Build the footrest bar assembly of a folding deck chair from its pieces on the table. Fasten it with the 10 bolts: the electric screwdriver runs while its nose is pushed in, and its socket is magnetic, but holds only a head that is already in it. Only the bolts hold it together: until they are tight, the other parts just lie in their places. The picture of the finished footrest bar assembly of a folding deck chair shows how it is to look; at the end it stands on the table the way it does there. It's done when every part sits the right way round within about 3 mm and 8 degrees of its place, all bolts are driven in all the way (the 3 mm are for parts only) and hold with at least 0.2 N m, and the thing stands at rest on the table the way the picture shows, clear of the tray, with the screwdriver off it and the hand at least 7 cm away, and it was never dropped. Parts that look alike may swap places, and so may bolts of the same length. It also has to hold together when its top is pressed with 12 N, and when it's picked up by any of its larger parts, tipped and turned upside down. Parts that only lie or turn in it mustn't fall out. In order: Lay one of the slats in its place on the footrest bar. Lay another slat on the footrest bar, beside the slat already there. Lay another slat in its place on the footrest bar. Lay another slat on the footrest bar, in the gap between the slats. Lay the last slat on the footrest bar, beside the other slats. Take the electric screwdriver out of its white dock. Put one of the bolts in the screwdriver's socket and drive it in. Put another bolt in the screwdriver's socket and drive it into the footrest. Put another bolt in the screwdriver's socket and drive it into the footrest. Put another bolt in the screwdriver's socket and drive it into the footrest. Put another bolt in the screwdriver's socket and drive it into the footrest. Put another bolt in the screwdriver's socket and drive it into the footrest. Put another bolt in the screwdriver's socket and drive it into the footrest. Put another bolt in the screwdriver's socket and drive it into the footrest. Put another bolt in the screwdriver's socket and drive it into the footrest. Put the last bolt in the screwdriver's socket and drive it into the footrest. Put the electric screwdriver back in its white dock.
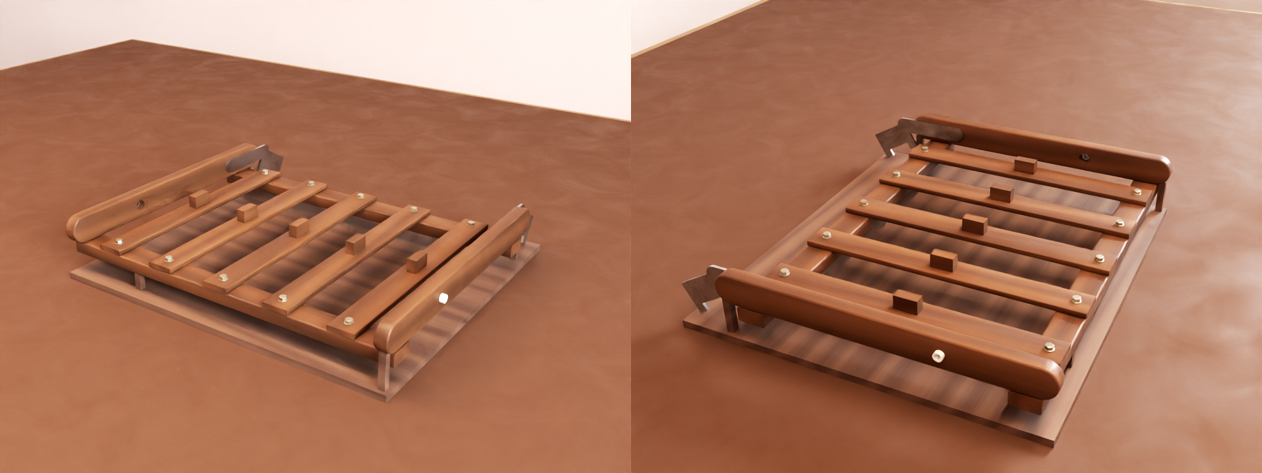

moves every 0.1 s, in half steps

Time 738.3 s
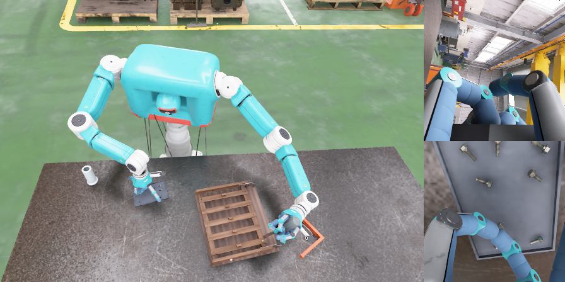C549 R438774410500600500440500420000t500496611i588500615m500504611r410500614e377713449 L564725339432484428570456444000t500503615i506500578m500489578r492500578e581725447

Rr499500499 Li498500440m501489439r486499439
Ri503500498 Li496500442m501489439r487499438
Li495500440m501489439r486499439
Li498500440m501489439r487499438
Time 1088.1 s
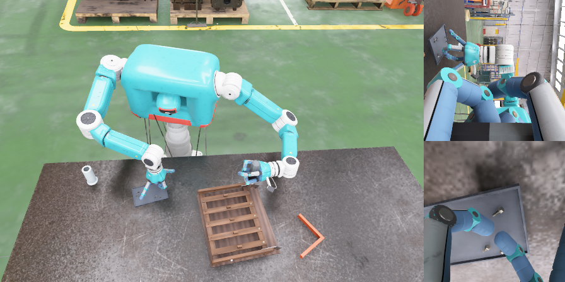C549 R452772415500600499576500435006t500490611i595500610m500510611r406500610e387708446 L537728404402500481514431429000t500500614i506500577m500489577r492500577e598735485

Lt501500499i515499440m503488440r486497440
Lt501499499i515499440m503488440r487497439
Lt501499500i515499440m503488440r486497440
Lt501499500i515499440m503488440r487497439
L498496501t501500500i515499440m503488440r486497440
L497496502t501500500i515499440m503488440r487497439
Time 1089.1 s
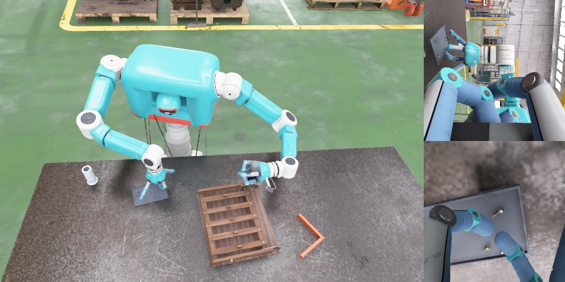C549 R452772415500600499576500435006t500490611i595500610m500510611r406500610e387708446 L536729404402500481514431429000t500500613i506500577m500489577r492500577e598736485

L500500503t501500500i515499440m503488440r486497440
L500500503t501500500i515499440m503488440r487497439
L500500503t501500500i515499440m503488440r486497440
L500500503t501500500i515499440m503488440r487497439
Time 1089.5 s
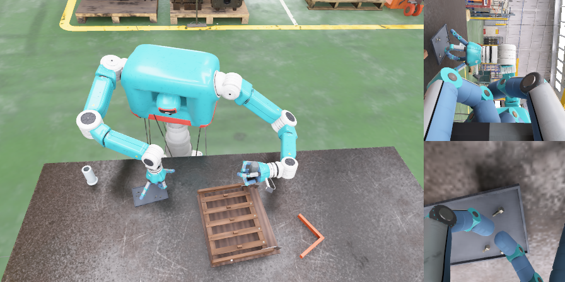C549 R452772415500600499576500435006t500490611i595500610m500510611r406500610e387708446 L536730404402500481514431429000t500500613i506500577m500489577r492500577e598736485

L500500503t501500500i515499440m503488440r486497440
L500498503t501500500i515499440m503488440r487497439
L498498501t501500500i515499440m503488440r486497440
L498498501t501500500i515499440m503488440r487497439
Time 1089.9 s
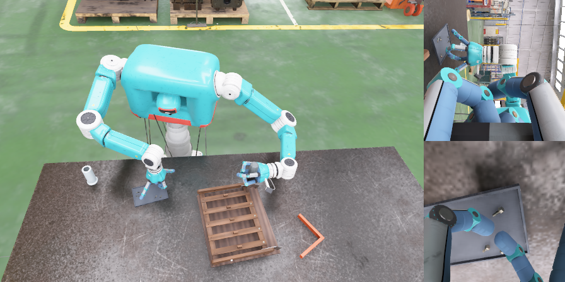C549 R452772415500600499576500435006t500490611i595500610m500510611r406500610e387708446 L536731404402500482514431429000t500500613i506500577m500489577r492500577e598737486

L500500503t501500500i515499440m503488440r486497440
L500500503t501500500i515499440m503488440r487497439
L501496502t501500500i515499440m503488440r486497440
Lt501500500i515499440m503488440r487497439
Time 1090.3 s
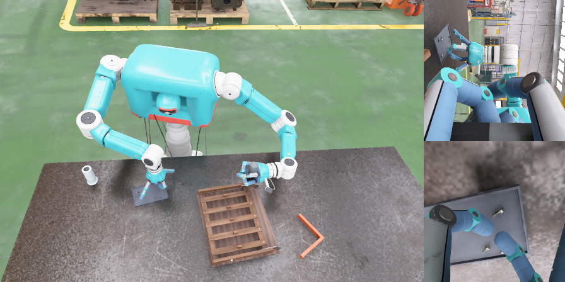C549 R452772415500600499576500435006t500490611i595500610m500510611r406500610e387708446 L536731404402500482513431429000t500500614i506500577m500489577r492500577e598736486

Lt501500500i515499440m503488440r486497440
Lt501500500i515499440m503488440r487497439
Lt501500500i515499440m503488440r486497440
L498496501t501500500i515499440m503488440r487497439
Lt501499500i515499440m503488440r486497440
Lt501499500i515499440m503488440r487497439
Lt501499500i515499440m503488440r486497440
Lt501500500i515499440m503488440r487497439
Lt501500500i515499440m503488440r486497440
Lt501500500i515499440m503488440r487497439
Lt501500500i515499440m503488440r486497440
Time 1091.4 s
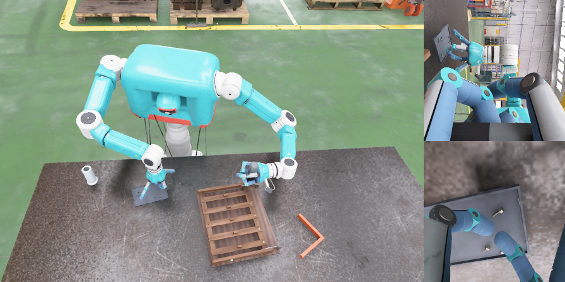C549 R452772415500600499576500435006t500490611i595500610m500510611r406500610e387708446 L536731404402500481513431429000t500499614i506500577m500489577r492500577e598737486

Lt501501500i515499440m503488440r487497439
Lt501501500i515499440m503488440r486497440
Lt501501500i515499440m503488440r487497439
Lt501500500i515499440m503488440r486497440
Lt501500500i515499440m503488440r487497439
Lt501499500i515499440m503488440r486497440
Lt501499499i515499440m503488440r487497439
Lt501499499i515499440m503488440r486497440
Lt501499499i515499440m503488440r487497439
Lt501500500i515499440m503488440r486497440
Lt501500500i515499440m503488440r487497439
Lt501500500i515499440m503488440r486497440
Lt501500500i515499440m503488440r487497439
Lt501500500i515499440m503488440r486497440
Lt501499500i515499440m503488440r487497439
Lt501499500i515499440m503488440r486497440
Lt501499500i515499440m503488440r487497439
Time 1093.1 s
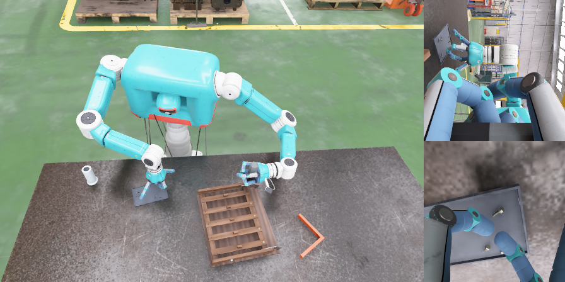C549 R452772415500600499576500435006t500490611i595500610m500510611r406500610e387708446 L536731404402500481513431429000t500499613i506500577m500489577r492500577e598737486

Lt501500500i515499440m503488440r486497440
Lt501500500i515499440m503488440r487497439
L501496502t501500500i515499440m503488440r486497440
Lt501500500i515499440m503488440r487497439
L502494499t501500500i515499440m503488440r486497440
Lt501501500i515499440m503488440r487497439
L500496500t501501500i515499440m503488440r486497440
Lt501500500i515499440m503488440r487497439
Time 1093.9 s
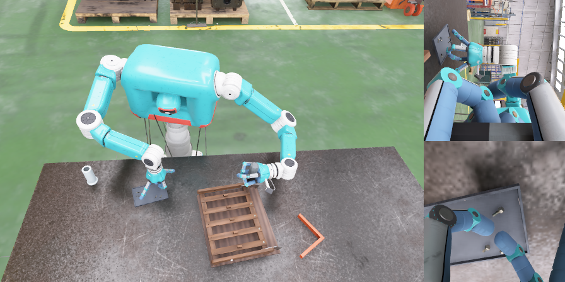C549 R452772415500600499576500435006t500490611i595500610m500510611r406500610e387708446 L536731404402500481514431429000t500500613i506500577m500489577r492500577e597737485

Lt501500500i515499440m503488440r486497440
L500496503t501500500i515499440m503488440r487497439
Lt501500500i515499440m503488440r486497440
L499496506t501499500i515499440m503488440r487497439
Lt501499500i515499440m503488440r486497440
Lt501499500i515499440m503488440r487497439
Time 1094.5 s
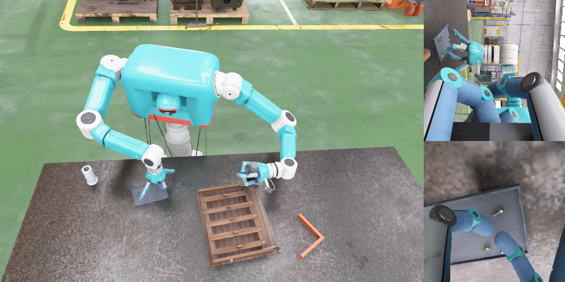C549 R452772415500600499576500435006t500490611i595500610m500510611r406500610e387708446 L536731404402500482513431429000t500499614i506500577m500489577r492500577e598737486

Lt501500500i515499440m503488440r486497440
L500496500t501500499i515499440m503488440r487497439
Lt501500500i515499440m503488440r486497440
Lt501500500i515499440m503488440r487497439
Lt501500500i515499440m503488440r486497440
Lt501500500i515499440m503488440r487497439
Lt501500500i515499440m503488440r486497440
Lt501500500i515499440m503488440r487497439
Lt501500500i515499440m503488440r486497440e494510499
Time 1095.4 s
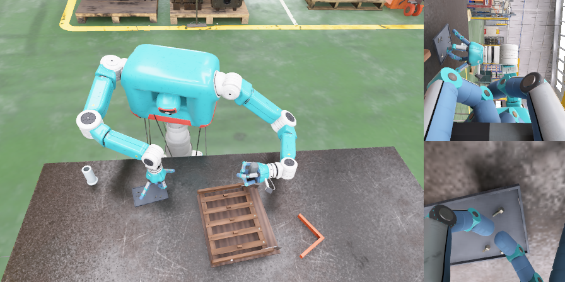C549 R452772415500600499576500435006t500490611i595500610m500510611r406500610e387708446 L536731404402500482513431429000t500500613i506500577m500489577r492500577e598737486

Lt501500500i515499440m503488440r487497439
Lt501500500i515499440m503488440r486497440
Lt501500500i515499440m503488440r487497439
Lt501500500i515499440m503488440r486497440
Lt501500500i515499440m503488440r487497439
Lt501500500i515499440m503488440r486497440
Lt501500500i515499440m503488440r487497439
Lt501499500i515499440m503488440r486497440
Lt501499500i515499440m503488440r487497439
Lt501499500i515499440m503488440r486497440
Lt501500500i515499440m503488440r487497439
Lt501500500i515499440m503488440r486497440
Lt501500500i515499440m503488440r487497439
Lt501500500i515499440m503488440r486497440
Lt501501500i515499440m503488440r487497439
Lt501501500i515499440m503488440r486497440
Lt501501500i515499440m503488440r487497439
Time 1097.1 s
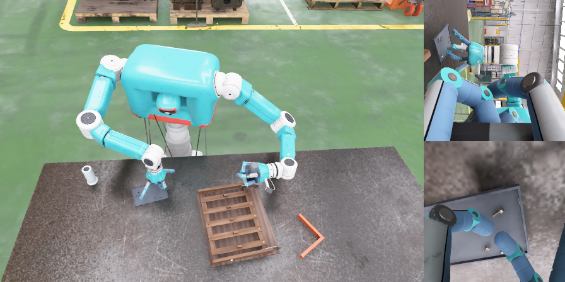C549 R452772415500600499576500435006t500490611i595500610m500510611r406500610e387708446 L536731404402500482513431429000t500500613i506500577m500489577r492500577e597738485

Lt501500500i515499440m503488440r486497440
Lt501500500i515499440m503488440r487497439
Lt501499500i515499440m503488440r486497440
Lt501499500i515499440m503488440r487497439
Lt501499499i515499440m503488440r486497440
Lt501500499i515499440m503488440r487497439
Lt501500499i515499440m503488440r486497440
Lt501500500i515499440m503488440r487497439
L501498502t501500500i515499440m503488440r486497440
L501500502t501499500i515499440m503488440r487497439
L501502502t501499500i515499440m503488440r486497440
Lt501499500i515499440m503488440r487497439
L500502500t501500500i515499440m503488440r486497440
Lt501500500i515499440m503488440r487497439
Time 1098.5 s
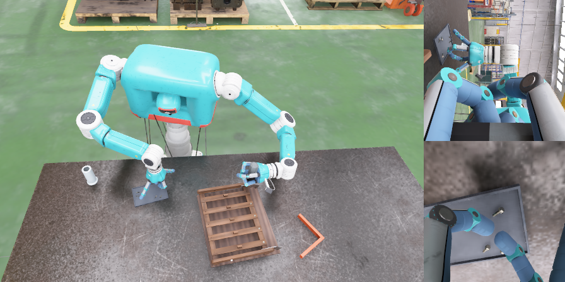C549 R452772415500600499576500435006t500490611i595500610m500510611r406500610e387708446 L536732404402500482513431429000t500499613i506500577m500489577r492500577e597738485

L501502502t501500500i515499440m503488440r486497440
Lt501500500i515499440m503488440r487497439
L501502502t501500500i515499440m503488440r486497440
Lt501500500i515499440m503488440r487497439
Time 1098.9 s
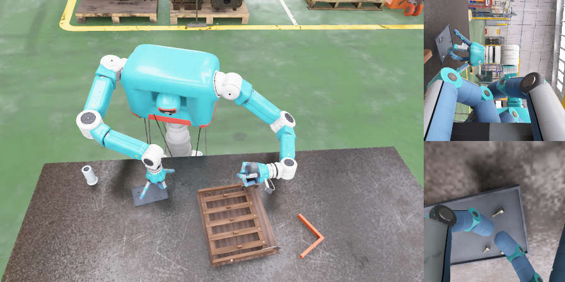C549 R452772415500600499576500435006t500490611i595500610m500510611r406500610e387708446 L536732404402501481513431429000t500499613i506500577m500489577r492500577e597738485

Lt501500500i515499440m503488440r486497440
L501502502t501500500i515499440m503488440r487497439
L501504502t501500500i515499440m503488440r486497440
Lt501500500i515499440m503488440r487497439
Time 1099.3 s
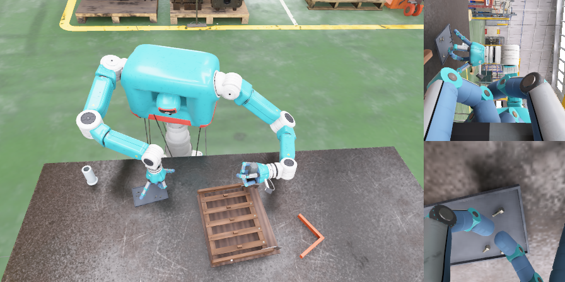C549 R452772415500600499576500435006t500490611i595500610m500510611r406500610e387708446 L536732404402501482513431429000t500500613i506500577m500489577r492500577e597738485

Lt501500500i515499440m503488440r486497440
Lt501500500i515499440m503488440r487497439
Lt501500500i515499440m503488440r486497440
Lt501500500i515499440m503488440r487497439
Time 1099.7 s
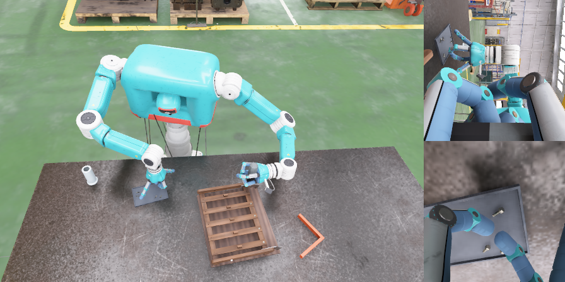C549 R452772415500600499576500435006t500490611i595500610m500510611r406500610e387708446 L536732404402501481513431429000t500500613i506500577m500489577r492500577e597738485

Lt501500500i515499440m503488440r486497440
Lt501500500i515499440m503488440r487497439
L501502502t501500500i515499440m503488440r486497440
Lt501500500i515499440m503488440r487497439
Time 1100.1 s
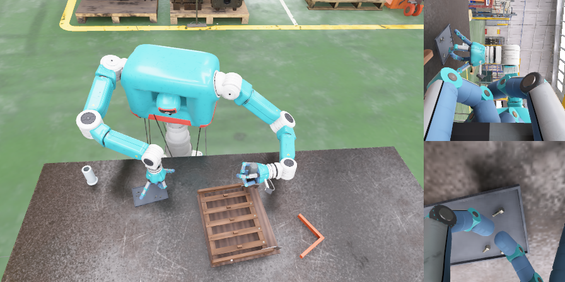C549 R452772415500600499576500435006t500490611i595500610m500510611r406500610e387708446 L536733404402501481513431429000t500500613i506500577m500489577r492500577e597738485

L503504500t501500500i515499440m503488440r486497440
Lt501500500i515499440m503488440r487497439
L501502502t501500500i515499440m503488440r486497440
Lt501499500i515499440m503488440r487497439
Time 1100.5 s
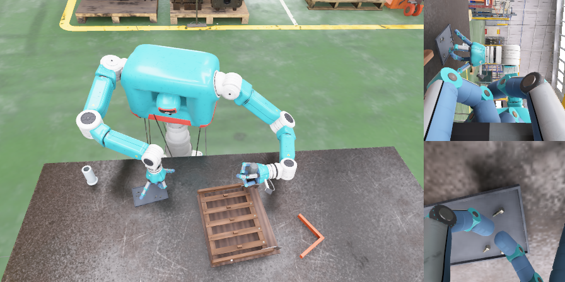C549 R452772415500600499576500435006t500490611i595500610m500510611r406500610e387708446 L536733404402501481513431429000t500500613i506500577m500489577r492500577e597738485

Lt501499500i515499440m503488440r486497440
Lt501499500i515499440m503488440r487497439
L501502502t501500500i515499440m503488440r486497440
Lt501500500i515499440m503488440r487497439
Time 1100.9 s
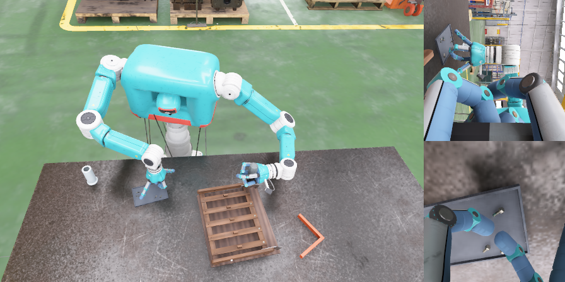C549 R452772415500600499576500435006t500490611i595500610m500510611r406500610e387708446 L536733404402501481513431429000t500499614i506500577m500489577r492500577e597738485

L501504502t501501500i515499440m503488440r486497440
Lt501501500i515499440m503488440r487497439
L501502502t501500500i515499440m503488440r486497440
Lt501500500i515499440m503488440r487497439
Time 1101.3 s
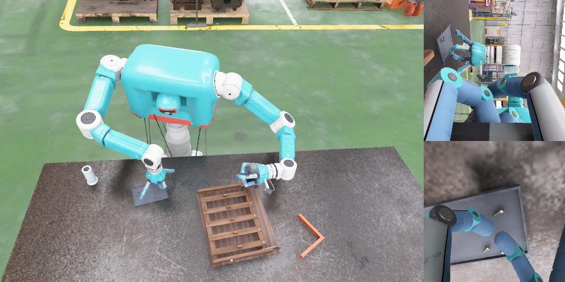C549 R452772415500600499576500435006t500490611i595500610m500510611r406500610e387708446 L536733404402501481513431429000t500500614i506500577m500489577r492500577e597739485

Lt501500500i515499440m503488440r486497440
Lt501500500i515499440m503488440r487497439
L501502502t501500500i515499440m503488440r486497440
Lt501500500i515499440m503488440r487497439
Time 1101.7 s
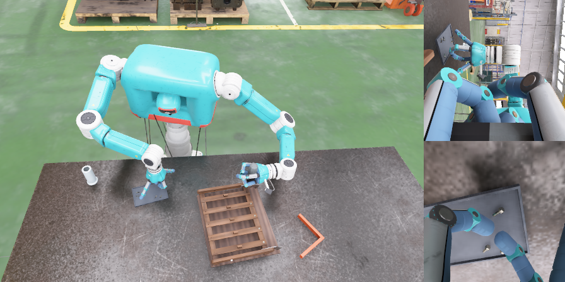C549 R452772415500600499576500435006t500490611i595500610m500510611r406500610e387708446 L536733404402501481513431429000t500500614i506500577m500489577r492500577e597739486

Lt501500500i515499440m503488440r486497440
L503504500t501499499i515499440m503488440r487497439
Lt501499499i515499440m503488440r486497440
L501502502t501499499i515499440m503488440r487497439
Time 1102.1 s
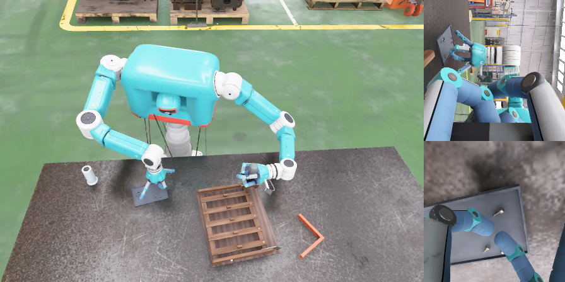C549 R452772415500600499576500435006t500490611i595500610m500510611r406500610e387708446 L536733404402501481513431429000t500500613i506500577m500489577r492500577e596739486

Lt501500500i515499440m503488440r486497440
Lt501500500i515499440m503488440r487497439
Lt501500500i515499440m503488440r486497440e491512501
Lt501500500i515499440m503488440r487497439
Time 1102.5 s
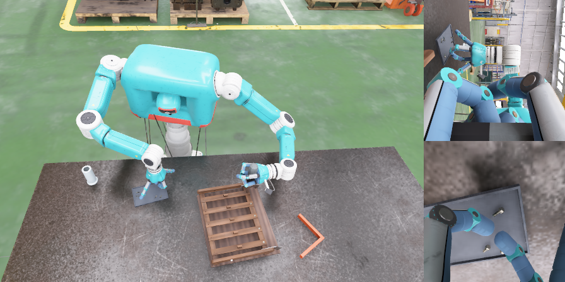C549 R452772415500600499576500435006t500490611i595500610m500510611r406500610e387708446 L536733404402501481513431429000t500500613i506500577m500489577r492500577e596739486

Lt501500500i515499440m503488440r486497440
L501502502t501499500i515499440m503488440r487497439
Lt501499500i515499440m503488440r486497440
Lt501499500i515499440m503488440r487497439
Lt501500500i515499440m503488440r486497440
Lt501500500i515499440m503488440r487497439
Lt501500500i515499440m503488440r486497440
Lt501500500i515499440m503488440r487497439
Lt501500500i515499440m503488440r486497440
Lt501500500i515499440m503488440r487497439
Lt501500500i515499440m503488440r486497440
Lt501501500i515499440m503488440r487497439
Lt501501500i515499440m503488440r486497440
Lt501500500i515499440m503488440r487497439
Lt501500500i515499440m503488440r486497440
Lt501500500i515499440m503488440r487497439
Lt501500500i515499440m503488440r486497440
Lt501499500i515499440m503488440r487497439
Lt501499500i515499440m503488440r486497440
Lt501499499i515499440m503488440r487497439
Lt501500499i515499440m503488440r486497440
Lt501500500i515499440m503488440r487497439
Lt501500500i515499440m503488440r486497440
Lt501500500i515499440m503488440r487497439
Lt501499500i515499440m503488440r486497440
Lt501499500i515499440m503488440r487497439
L501500502t501499500i515499440m503488440r486497440
L501498502t501500500i515499440m503488440r487497439
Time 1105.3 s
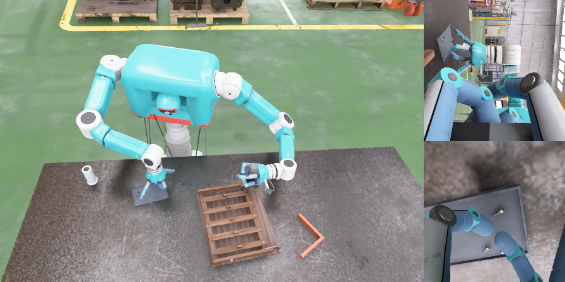C549 R452772415500600499576500435006t500490611i595500610m500510611r406500610e387708446 L536733404402501482513431429000t500499613i506500577m500489577r492500577e596740486

L502494499502500503500t501500500i515499440m503488440r486497440
L501492494507500503500t501500500i515499440m503488440r487497439
L502492489511500502500t501500500i515499440m503488440r486497440
L503494483515500504500t501500500i515499440m503488440r487497439
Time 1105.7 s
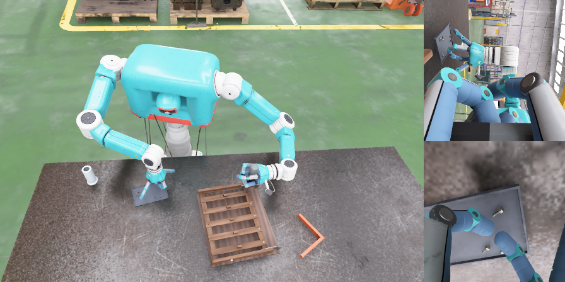C549 R452772415500600499576500435006t500490611i595500610m500510611r406500610e387708446 L536733402402501482514434426000t500499613i506500577m500489577r492500577e596739484

L505494479518500505500t501500500i515499440m503488440r486497440
L504496478518500502500t501500500i515499440m503488440r487497439
L503498476518500502500t501500500i515499440m503488440r486497440
L502498479518500505500t501500500i515499440m503488440r487497439
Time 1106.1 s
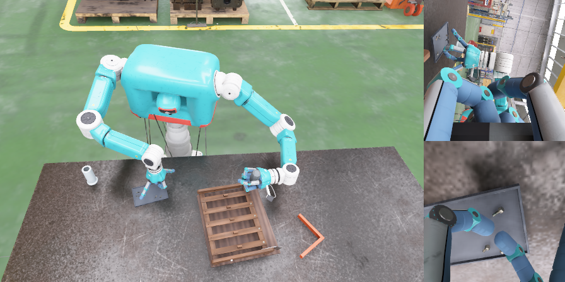C549 R452772415500600499576500435006t500490611i595500610m500510611r406500610e387708446 L537733397402500482515446418000t500499614i506500577m500489577r492500577e595737479

L502500479518500505500t501501500i515499440m503488440r486497440
L502500479518500502500t501501500i515499440m503488440r487497439
L502494482516498501500t501500500i515499440m503488440r486497440
L502478486511498502500t501500500i515499440m503488440r487497439
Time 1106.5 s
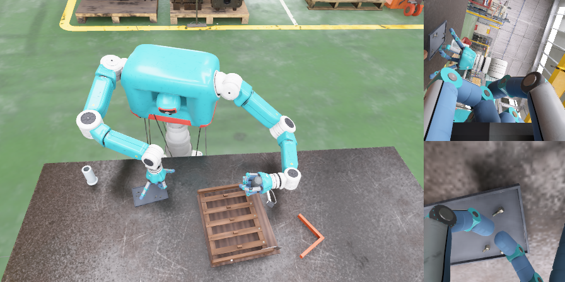C549 R452772415500600499576500435006t500490611i595500610m500510611r406500610e387708446 L538734393402500481517457411000t500500614i506500577m500489577r492500577e594736475

L500462493506500501500t501499500i515499440m503488440r486497440
L497458500t501499500i515499440m503488440r487497439
L497466502502500499500t501499500i515499440m503488440r486497440
L500482503t501500500i515499440m503488440r487497439
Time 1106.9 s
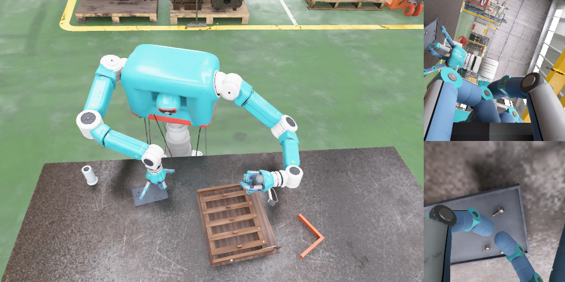C549 R452772415500600499576500435006t500490611i595500610m500510611r406500610e387708446 L538727392402499481517460410000t500500614i506500577m500489577r492500577e595733474

Lt501500499i515499440m503488440r486497440
Lt501500499i515499440m503488440r487497439
Lt501500500i515499440m503488440r486497440
Lt501500500i515499440m503488440r487497439
Lt501500500i515499440m503488440r486497440
Lt501499500i515499440m503488440r487497439
Lt501499500i515499440m503488440r486497440
Lt501499500i515499440m503488440r487497439
Lt501499500i515499440m503488440r486497440
Lt501500500i515499440m503488440r487497439
Lt501500500i515499440m503488440r486497440
Lt501500500i515499440m503488440r487497439
Lt501500500i515499440m503488440r486497440
Lt501500500i515499440m503488440r487497439
Lt501500500i515499440m503488440r486497440
Lt501500500i515499440m503488440r487497439
Lt501500500i515499440m503488440r486497440
Lt501501500i515499440m503488440r487497439
Lt501501500i515499440m503488440r486497440
Lt501500500i515499440m503488440r487497439
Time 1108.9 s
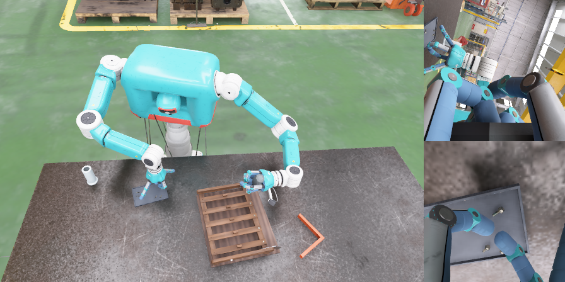C549 R452772415500600499576500435006t500490611i595500610m500510611r406500610e387708446 L538727392402499481517460410000t500500614i506500577m500489577r492500577e596733474

Lt501500500i515499440m503488440r486497440
Lt501499500i515499440m503488440r487497439
Lt501499500i515499440m503488440r486497440
Lt501499499i515499440m503488440r487497439
Lt501500499i515499440m503488440r486497440
Lt501500500i515499440m503488440r487497439
Lt501500500i515499440m503488440r486497440
Lt501500500i515499440m503488440r487497439
Lt501499500i515499440m503488440r486497440
Lt501499500i515499440m503488440r487497439
Lt501499500i515499440m503488440r486497440
Lt501500500i515499440m503488440r487497439
Lt501500500i515499440m503488440r486497440
Lt501500500i515499440m503488440r487497439
Lt501500500i515499440m503488440r486497440
Lt501500500i515499440m503488440r487497439
Lt501500500i515499440m503488440r486497440
Lt501500500i515499440m503488440r487497439
Lt501500500i515499440m503488440r486497440
Lt501500500i515499440m503488440r487497439
Lt501500500i515499440m503488440r486497440
Lt501500500i515499440m503488440r487497439
Lt501500500i515499440m503488440r486497440
Lt501500500i515499440m503488440r487497439
Lt501500500i515499440m503488440r486497440
Lt501500500i515499440m503488440r487497439
Lt501500500i515499440m503488440r486497440
Lt501500500i515499440m503488440r487497439
Lt501500500i515499440m503488440r486497440
Lt501500500i515499440m503488440r487497439
Lt501500500i515499440m503488440r486497440
Lt501500500i515499440m503488440r487497439
Lt501500500i515499440m503488440r486497440
Lt501500499i515499440m503488440r487497439
Lt501500499i515499440m503488440r486497440
Lt501500500i515499440m503488440r487497439
Lt501500500i515499440m503488440r486497440
Lt501499500i515499440m503488440r487497439
Lt501499500i515499440m503488440r486497440
Lt501499499i515499440m503488440r487497439
Lt501499499i515499440m503488440r486497440
Lt501499499i515499440m503488440r487497439
Lt501499500i515499440m503488440r486497440
Lt501500500i515499440m503488440r487497439
Lt501500500i515499440m503488440r486497440
Lt501500500i515499440m503488440r487497439
Lt501500500i515499440m503488440r486497440
Lt501500500i515499440m503488440r487497439
Lt501500500i515499440m503488440r486497440
Lt501500500i515499440m503488440r487497439
Lt501500500i515499440m503488440r486497440
Lt501500500i515499440m503488440r487497439
Lt501499500i515499440m503488440r486497440
Lt501499500i515499440m503488440r487497439
Lt501499500i515499440m503488440r486497440
Lt501500500i515499440m503488440r487497439
Lt501500500i515499440m503488440r486497440
Lt501500500i515499440m503488440r487497439
Lt501500500i515499440m503488440r486497440
Lt501500500i515499440m503488440r487497439
Lt501501500i515499440m503488440r486497440
Lt501501500i515499440m503488440r487497439
Lt501500500i515499440m503488440r486497440
Lt501500500i515499440m503488440r487497439
Lt501500500i515499440m503488440r486497440
Lt501500500i515499440m503488440r487497439
Lt501499500i515499440m503488440r486497440
Lt501499500i515499440m503488440r487497439
Lt501499500i515499440m503488440r486497440
Lt501500499i515499440m503488440r487497439
Lt501500499i515499440m503488440r486497440
Lt501500500i515499440m503488440r487497439
Lt501500500i515499440m503488440r486497440
Lt501500500i515499440m503488440r487497439
Lt501499500i515499440m503488440r486497440
Lt501499500i515499440m503488440r487497439
Lt501499500i515499440m503488440r486497440
Lt501500500i515499440m503488440r487497439
Lt501500500i515499440m503488440r486497440
Lt501500500i515499440m503488440r487497439
Lt501500500i515499440m503488440r486497440
Lt501500500i515499440m503488440r487497439
Lt501500500i515499440m503488440r486497440
Lt501500500i515499440m503488440r487497439
Lt501500500i515499440m503488440r486497440
Lt501500500i515499440m503488440r487497439
Lt501500500i515499440m503488440r486497440
Lt501500500i515499440m503488440r487497439
Lt501500500i515499440m503488440r486497440
Lt501500500i515499440m503488440r487497439
Lt501500500i515499440m503488440r486497440
Lt501500500i515499440m503488440r487497439
Lt501500500i515499440m503488440r486497440
Lt501500500i515499440m503488440r487497439
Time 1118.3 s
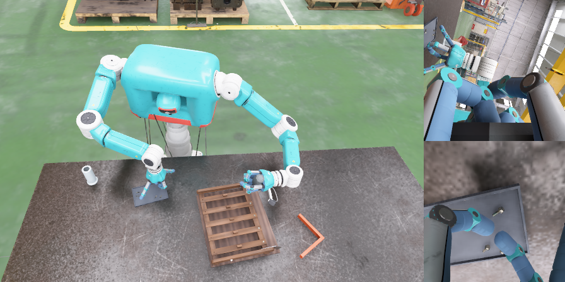C549 R452772415500600499576500435006t500490611i595500610m500510611r406500610e387708446 L538727392402499481517460410000t500499613i506500577m500489577r492500577e596733474

Lt501500500i515499440m503488440r486497440
Lt501500500i515499440m503488440r487497439
Lt501500500i515499440m503488440r486497440
Lt501500500i515499440m503488440r487497439
Lt501500500i515499440m503488440r486497440
Lt501500500i515499440m503488440r487497439
Lt501500500i515499440m503488440r486497440
Lt501500500i515499440m503488440r487497439
Lt501500500i515499440m503488440r486497440
Lt501500500i515499440m503488440r487497439
Lt501500499i515499440m503488440r486497440
Lt501499499i515499440m503488440r487497439
Lt501499500i515499440m503488440r486497440
Lt501499500i515499440m503488440r487497439
Lt501500500i515499440m503488440r486497440
Lt501500500i515499440m503488440r487497439
Lt501500500i515499440m503488440r486497440
Lt501500500i515499440m503488440r487497439
Lt501500500i515499440m503488440r486497440
Lt501500500i515499440m503488440r487497439
Lt501499500i515499440m503488440r486497440
Lt501499500i515499440m503488440r487497439
Lt501499499i515499440m503488440r486497440
Lt501500499i515499440m503488440r487497439
Lt501500500i515499440m503488440r486497440
Lt501500500i515499440m503488440r487497439
Lt501500500i515499440m503488440r486497440
Lt501500500i515499440m503488440r487497439
Lt501500500i515499440m503488440r486497440
R500502503 Lt501500500i515499440m503488440r487497439
R501510504 Lt501500500i515499440m503488440r486497440
R502516506 Lt501500500i515499440m503488440r487497439
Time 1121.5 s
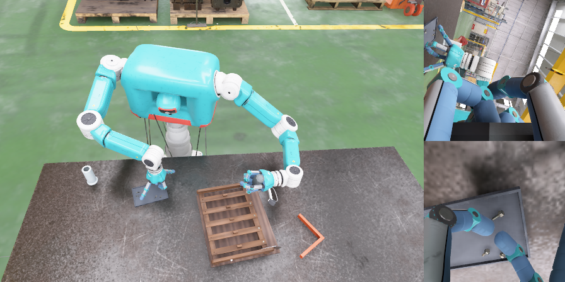C549 R452774416500600499576500435006t500490611i595500610m500510611r406500610e387709446 L538727392402499481517460410000t500500613i506500577m500489577r492500577e596733474

R501520504 Lt501500500i515499440m503488440r486497440
R500518503 Lt501500500i515499440m503488440r487497439
R501512502 Lt501500500i515499440m503488440r486497440
R500506500 Lt501500500i515499440m503488440r487497439
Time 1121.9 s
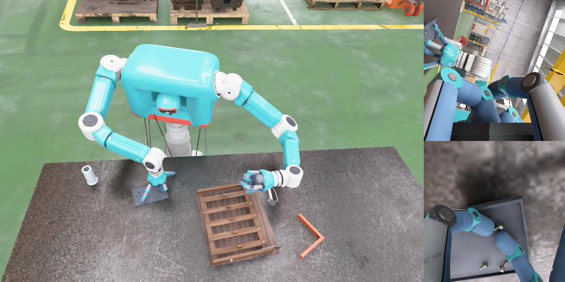C549 R452778416500600499576500435006t500491611i595500610m500510611r406500610e388711447 L538727392402499481517460410000t500500613i506500577m500489577r492500577e596733474

R498504501 Lt501500500i515499440m503488440r486497440
Lt501499500i515499440m503488440r487497439
Lt501499500i515499440m503488440r486497440
Lt501499500i515499440m503488440r487497439
Rt500499501 Lt501500500i515499440m503488440r486497440
Lt501500500i515499440m503488440r487497439
Rm500501501 Lt501500500i515499440m503488440r486497440
Lt501500500i515499440m503488440r487497439
Lt501500500i515499440m503488440r486497440
Rt500498502 Lt501500500i515499440m503488440r487497439
Rm500501502 Lt501500500i515499440m503488440r486497440
Lt501500500i515499440m503488440r487497439
R498500501t500501502m500499502r498500498 Lt501500500i515499440m503488440r486497440
Rt500504501m500496501 Lt501501500i515499440m503488440r487497439
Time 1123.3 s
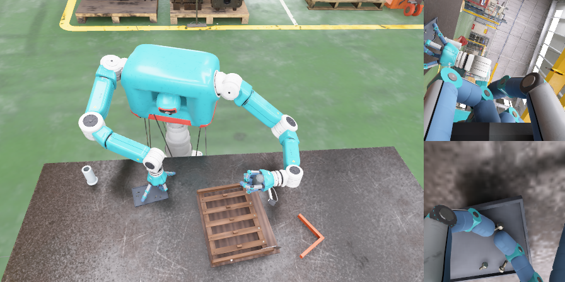C549 R452778416500600499576500435004t500491611i595500610m500509611r406500610e388712447 L538727392402499481517460410000t500500614i506500577m500489577r492500577e596733474

Rt500505500m500495500 Lt501501500i515499440m503488440r486497440
Rt500505500m500495500 Lt501500500i515499440m503488440r487497439
Rt500503497i501500499m500495496r499500499 Lt501500500i515499440m503488440r486497440
Ri499500500m500495496r500500499 Lt501499500i515499440m503488440r487497439
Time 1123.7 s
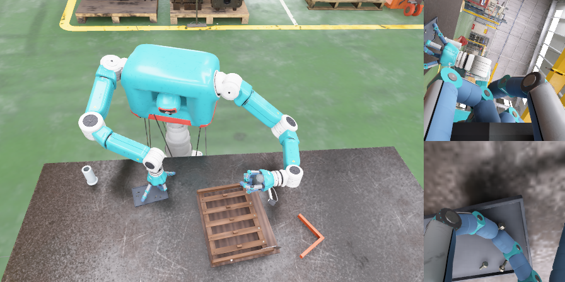C549 R452778416500600499576500435000t500495611i594500610m500506611r406500611e388712447 L538727392402499481517460410000t500501614i506500577m500489577r492500577e596733474

Rt500502497i499500501r501500500 Lt501499499i515499440m503488440r486497440
Lt501499499i515499440m503488440r487497439
Ri500500499r500500499 Lt501499499i515499440m503488440r486497440
Rt500503498i499500500m500494496r501500500 Lt501500500i515499440m503488440r487497439
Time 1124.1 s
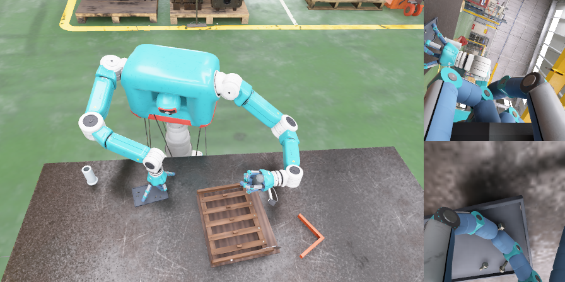C549 R452778416500600499576500435000t500494610i592500612m500506610r408500612e388712447 L538727392402499481517460410000t500500613i506500577m500489577r492500577e596733474

Rt500504497i499500501m500493495 Lt501500500i515499440m503488440r486497440
R498496504t500505497i495500503m500492495r501500501 Lt501500500i515499440m503488440r487497439
R499490506i495500504m500492494r501500501 Lt501500500i515499440m503488440r486497440
R500482503t500506496m500491493r501500501 Lt501499500i515499440m503488440r487497439
